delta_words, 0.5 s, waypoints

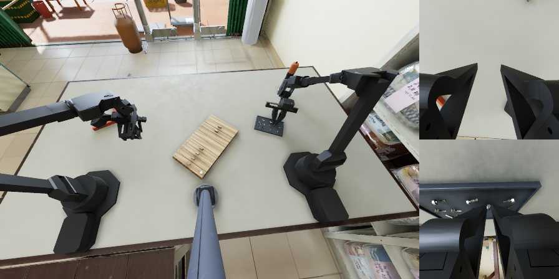R 349 635 465, -17 80 -57, 96 0 -28, 6. L -300 529 332, -1 100 0, 17 0 -98, 34. Head -6 60. Camera 652, 0 87 50, 100 0 0

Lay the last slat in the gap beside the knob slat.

R right 0 tipaway 0 close 4 L left 68 up 17 away 21 ccw 45 close 1
